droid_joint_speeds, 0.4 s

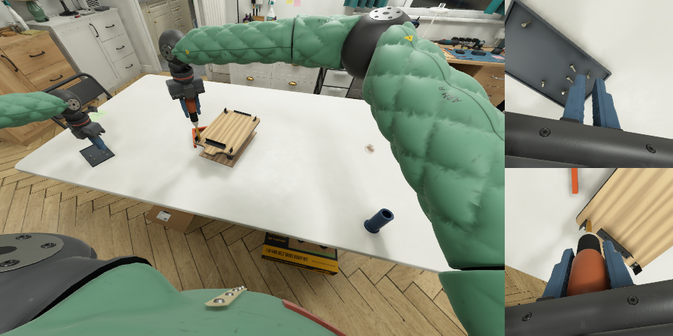R joints 101 -10 -98 78 -77 82 43, 664 388 217, -1 1 -100, 69 -73 -1, 34. L joints 39 96 -58 97 92 -71 2, 548 808 53, 0 0 -100, 0 -100 0, 11. Torso joints 607. Camera 135 28 602, 63 15 -76, 24 -97 0

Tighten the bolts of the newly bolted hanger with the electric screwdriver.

[0.03, 0.00, 0.01, 0.00, 0.03, 0.02, 0.10, 1.00, 0.00, 0.00, 0.00, 0.01, 0.00, 0.00, 0.00, 0.90, 0.000]
